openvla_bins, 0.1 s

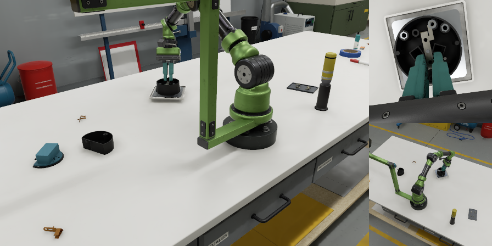R -68 -187 1364, -2 99 10, -100 -3 9, 12. Camera 1269, -2 -90 -44

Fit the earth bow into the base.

129 128 128 128 128 128 33
